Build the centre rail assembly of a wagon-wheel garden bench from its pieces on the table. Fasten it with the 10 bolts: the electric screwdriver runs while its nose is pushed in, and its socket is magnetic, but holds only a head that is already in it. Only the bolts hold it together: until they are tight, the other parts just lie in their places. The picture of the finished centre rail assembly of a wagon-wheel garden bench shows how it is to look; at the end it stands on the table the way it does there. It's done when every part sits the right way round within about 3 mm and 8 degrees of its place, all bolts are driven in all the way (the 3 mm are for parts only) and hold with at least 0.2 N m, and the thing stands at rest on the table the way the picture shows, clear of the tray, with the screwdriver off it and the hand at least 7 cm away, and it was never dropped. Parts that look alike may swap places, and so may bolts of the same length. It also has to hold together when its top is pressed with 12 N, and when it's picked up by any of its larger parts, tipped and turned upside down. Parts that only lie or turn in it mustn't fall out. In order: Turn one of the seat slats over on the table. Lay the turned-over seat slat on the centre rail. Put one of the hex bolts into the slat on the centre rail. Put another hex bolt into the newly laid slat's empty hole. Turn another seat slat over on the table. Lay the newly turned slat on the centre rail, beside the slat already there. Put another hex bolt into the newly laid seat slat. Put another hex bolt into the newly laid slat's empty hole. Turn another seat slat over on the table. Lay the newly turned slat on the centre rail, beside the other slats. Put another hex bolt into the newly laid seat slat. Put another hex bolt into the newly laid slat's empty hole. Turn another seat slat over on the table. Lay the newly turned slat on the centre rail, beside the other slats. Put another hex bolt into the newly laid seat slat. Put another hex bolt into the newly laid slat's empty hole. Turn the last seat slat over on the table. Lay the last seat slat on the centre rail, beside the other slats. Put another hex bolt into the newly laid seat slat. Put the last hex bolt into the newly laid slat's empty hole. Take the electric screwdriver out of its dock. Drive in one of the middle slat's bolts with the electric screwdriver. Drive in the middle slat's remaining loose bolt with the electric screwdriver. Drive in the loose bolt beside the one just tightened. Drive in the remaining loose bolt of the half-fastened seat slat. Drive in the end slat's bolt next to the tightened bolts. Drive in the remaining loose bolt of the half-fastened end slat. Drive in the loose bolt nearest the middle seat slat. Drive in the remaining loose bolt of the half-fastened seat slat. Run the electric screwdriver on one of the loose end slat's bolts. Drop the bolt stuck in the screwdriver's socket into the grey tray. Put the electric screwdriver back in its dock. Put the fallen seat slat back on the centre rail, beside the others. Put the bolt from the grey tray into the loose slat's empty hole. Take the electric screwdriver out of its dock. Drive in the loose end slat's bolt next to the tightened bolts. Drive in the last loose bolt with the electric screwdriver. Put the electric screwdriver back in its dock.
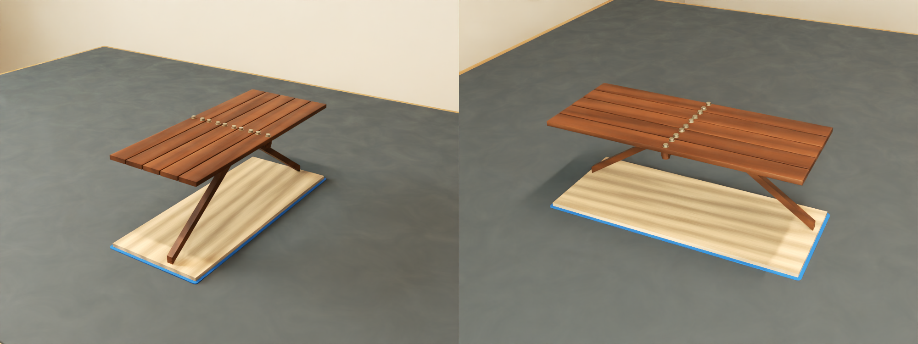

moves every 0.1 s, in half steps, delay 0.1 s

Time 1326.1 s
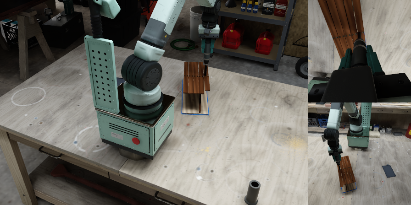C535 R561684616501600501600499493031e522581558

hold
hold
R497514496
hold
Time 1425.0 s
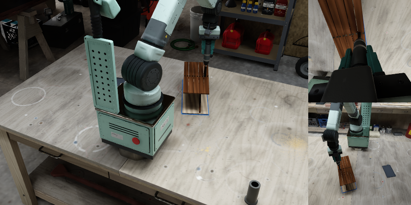C535 R561685616500600500600500493031e523582559

R505466505500500500500
R511482512502500498500
R511498514
R510504510
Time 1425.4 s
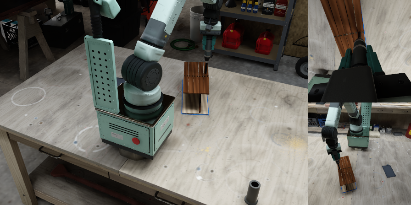C535 R562680617500600500600500493031e522582558

R507502505
hold
hold
hold
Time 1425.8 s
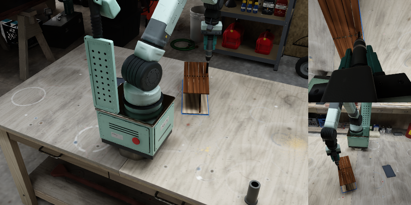C535 R563681618500600500600500493031e523582559

hold
hold
hold
hold
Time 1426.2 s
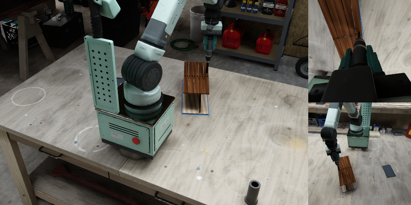C535 R563681618500600501600500493031e523582559

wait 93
R501500496
R502502489
R504502487500502498500
R502500487
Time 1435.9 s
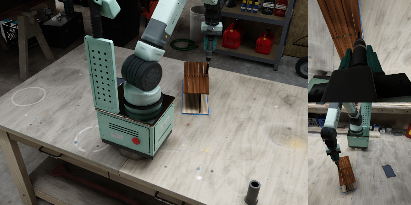C535 R563681617500600501600500493031e523582558

R502502489
R502504491
R503504493
hold
